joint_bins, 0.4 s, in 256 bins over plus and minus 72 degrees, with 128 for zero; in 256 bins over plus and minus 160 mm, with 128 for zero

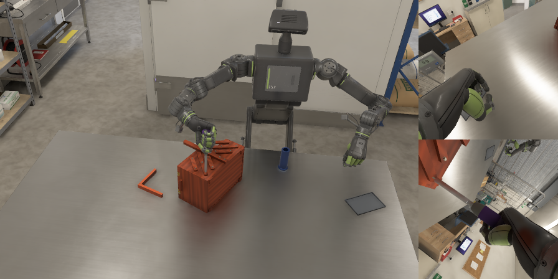R joints 87 40 -56 40 -59 63 32, 737 -329 1122, 96 15 -25, -20 96 -18, 0, tips 35 62 103, 20 35 71, 6 35 70, -9 31 65, -21 38 55. L joints 38 58 -29 107 68 -69 28, 503 261 902, -5 -29 -96, -99 17 0, 0, tips 18 -36 106, 19 -58 108, 7 -44 74, -10 -41 66, -21 -39 60. Torso joints 367. Base. Camera 1958 -255 2090, -80 -4 -60, -7 100 1

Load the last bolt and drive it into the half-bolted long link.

126 128 128 128 129 127 126 0 128 128 128 128 128 128 128 128 128 128 128 128 128 128 128 128 128 128 128 128 128 128 1 128 128 128 128 128 128 128 128 128 128 128 128 128 128 128 128 128 128 128
